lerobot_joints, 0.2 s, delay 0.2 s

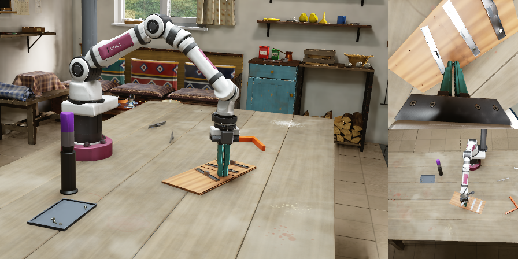R joints 7 55 78 -14 54 42, 486 -64 784, 1 0 -100, 89 45 1, 5. Camera 752 -1339 1242, -26 93 -25, 96 28 4
{"j1.pos": 7.5, "j2.pos": 55.1, "j3.pos": 78.2, "j4.pos": -14.2, "j5.pos": 53.9, "j6.pos": 41.7, "grip.pos": 6}

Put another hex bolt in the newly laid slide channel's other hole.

{"j1.pos": 7.6, "j2.pos": 55.3, "j3.pos": 78.1, "j4.pos": -14.0, "j5.pos": 53.9, "j6.pos": -7.1, "grip.pos": 0}
